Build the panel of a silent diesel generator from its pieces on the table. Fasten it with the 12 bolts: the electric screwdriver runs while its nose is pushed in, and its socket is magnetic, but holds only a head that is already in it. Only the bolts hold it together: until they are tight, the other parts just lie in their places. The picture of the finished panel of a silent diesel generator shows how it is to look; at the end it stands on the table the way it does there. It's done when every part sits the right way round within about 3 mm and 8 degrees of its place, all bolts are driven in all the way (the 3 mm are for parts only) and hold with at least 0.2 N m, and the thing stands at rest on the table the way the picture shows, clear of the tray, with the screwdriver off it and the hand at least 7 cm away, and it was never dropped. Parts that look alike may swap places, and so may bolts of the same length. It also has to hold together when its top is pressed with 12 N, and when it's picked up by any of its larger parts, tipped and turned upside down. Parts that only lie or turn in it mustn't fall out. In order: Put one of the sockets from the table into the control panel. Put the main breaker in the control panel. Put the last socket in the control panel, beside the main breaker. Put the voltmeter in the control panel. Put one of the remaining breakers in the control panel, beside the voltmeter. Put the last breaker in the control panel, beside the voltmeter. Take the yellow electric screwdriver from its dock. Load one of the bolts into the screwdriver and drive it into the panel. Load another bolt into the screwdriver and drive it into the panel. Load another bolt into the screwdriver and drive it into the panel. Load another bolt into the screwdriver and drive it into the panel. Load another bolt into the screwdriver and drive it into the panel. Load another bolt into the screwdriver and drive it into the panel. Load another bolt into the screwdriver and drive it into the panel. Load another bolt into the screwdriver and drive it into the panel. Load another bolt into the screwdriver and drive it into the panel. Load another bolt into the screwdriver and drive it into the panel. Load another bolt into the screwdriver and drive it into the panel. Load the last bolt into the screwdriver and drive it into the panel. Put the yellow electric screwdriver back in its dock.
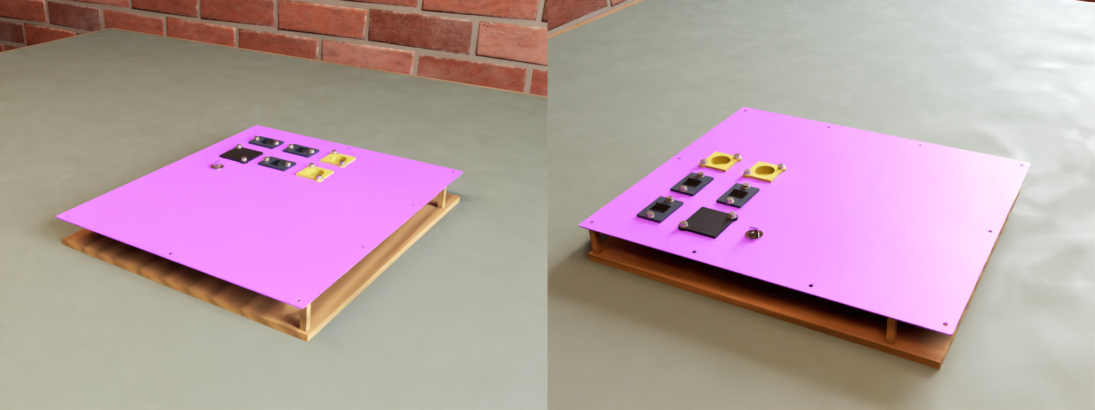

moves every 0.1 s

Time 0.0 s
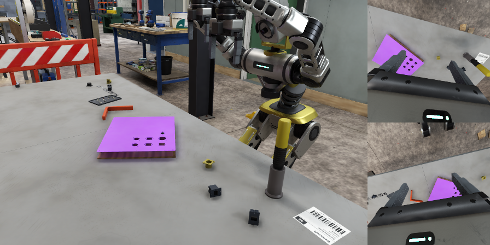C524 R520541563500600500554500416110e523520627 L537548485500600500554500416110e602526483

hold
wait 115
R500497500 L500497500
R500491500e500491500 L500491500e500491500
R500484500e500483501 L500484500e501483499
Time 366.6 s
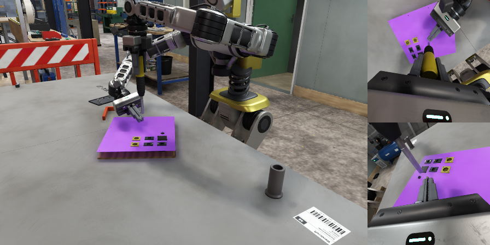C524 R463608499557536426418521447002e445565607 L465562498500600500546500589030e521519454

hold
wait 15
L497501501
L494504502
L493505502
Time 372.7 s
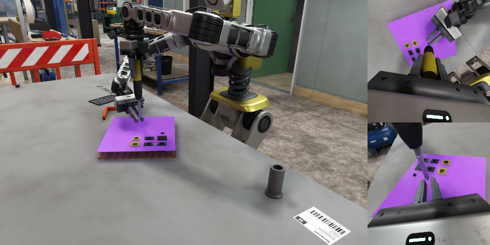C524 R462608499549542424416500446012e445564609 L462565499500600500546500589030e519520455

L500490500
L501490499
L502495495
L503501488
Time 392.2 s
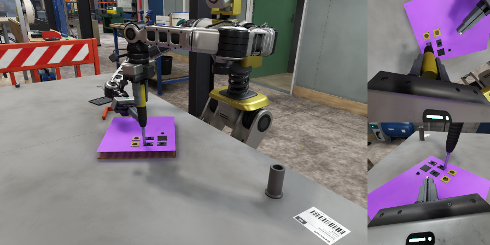C524 R464607497564536432435479427002e447567602 L469579468500600500546500589030e535528440

hold
hold
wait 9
L500503500
L500500500
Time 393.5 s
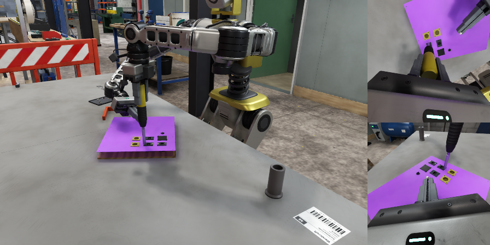C524 R464607497564536432435479427002e447567602 L469579468500600500546500589030e535528440

L500496500
L500494500
L501490501
L501487501
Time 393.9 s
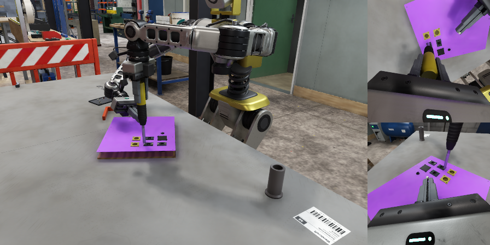C524 R464607497564536432435479427002e447567602 L469577468500600500546500589030e536527440

L500488504
L499485511
L498481521
L497479532
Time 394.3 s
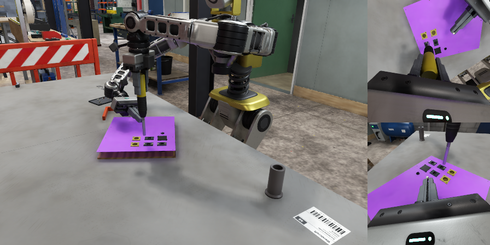C524 R464607497564536432435479427002e447567602 L469571473500600500546500589030e534524441

L496479541
L495480545
L496484542
L497489535
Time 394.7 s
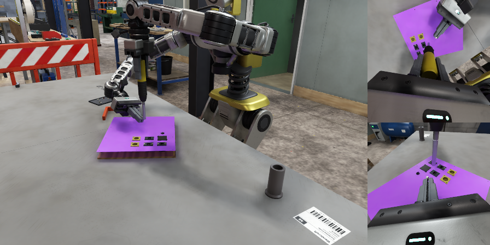C524 R464607497564536432435479427002e447567602 L468563490500600500546500589030e525519449

L499494524
L500498513
L500500505
hold
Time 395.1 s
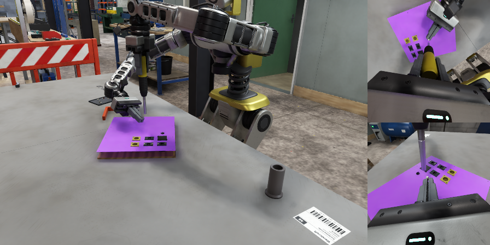C524 R464607497564536432435479427002e447567602 L467562497500600500546500589030e522518452

hold
hold
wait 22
L499500501
L495502502
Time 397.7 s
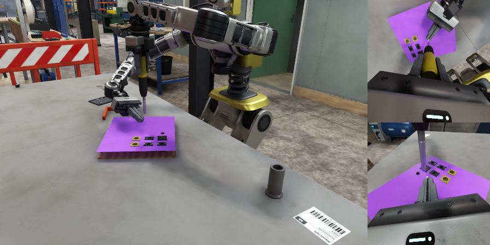C524 R464607497564536432435479427002e447567602 L467562498500600500546500589030e522518452

L493504502
L492504501
L494504501
R500499500 L497503501
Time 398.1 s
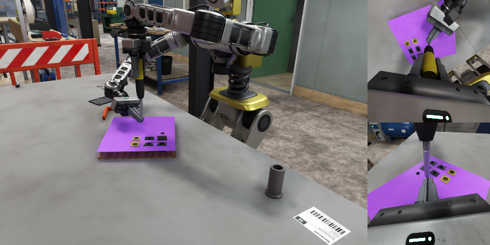C524 R464607497564536432435479427002e447567602 L464564498500600500546500589030e520519454

L499502500
L500502500
L500502500
L501502501
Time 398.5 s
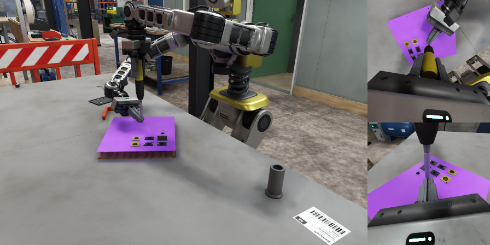C524 R464608497564536432435479427002e446567602 L464565498500600500546500589030e520520454

L502501501
L502501501
R500498500502500498500 L501501501
R500499500506500494500
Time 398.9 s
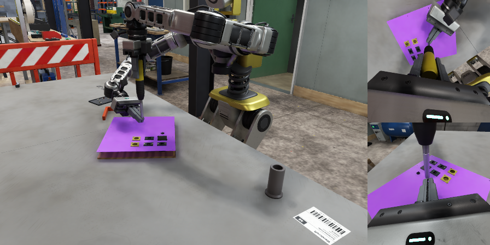C524 R464608497564537433435481427002e446567602 L464565498500600499546501589030e520520453

R500499501509500491500
R501499501510500491500
R501498501508500493500 L500500500
R501499501504500496500
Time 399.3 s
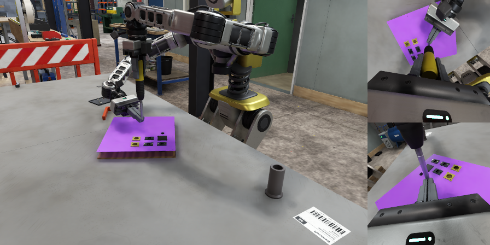C524 R464607498569537438433499425001e446566599 L464566498500600499546501589030e520520454

R500500500 L499499499501490500500
L500499499501470500500
L500499499500454500500
L500500500500449500500
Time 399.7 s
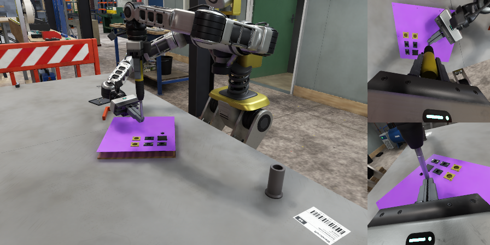C524 R464607498569537438433500425001e446566598 L464566498500600500500500600030e520519453

L500499500500448500500
L500499499501448500500e502492501
L500499499501467500500
L500499500500507500500
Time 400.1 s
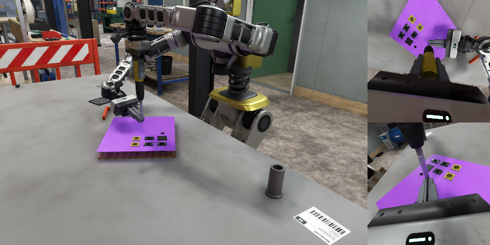C524 R464607498569537438433500425002e445566598 L464566498500600500448500585030e521517454

L500500501500539500500
L500500501500551500500
L500500501500552500500
L500500501500552500500
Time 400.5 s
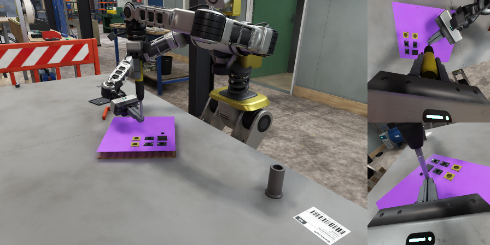C524 R464607498569537438433500425001e445566598 L464566498500600500508500600030e520519454

L500500500500543500500
L500499500500523500500
hold
hold
